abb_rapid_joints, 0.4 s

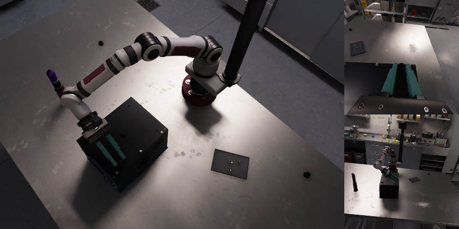R joints 11 54 59 21 103 32, 517 93 214, -1 81 -59, 100 1 0, 23. Camera 618 413 1078, -35 -33 -88, -73 68 4
MoveAbsJ [11.4,54.1,59.5,20.9,102.8,31.8], vmax, fine, tool0;
g_MoveTo 23.0;

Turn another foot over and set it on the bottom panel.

MoveAbsJ [10.9,58.9,52.4,20.3,104.3,33.2], vmax, fine, tool0;
g_MoveTo 0.3;
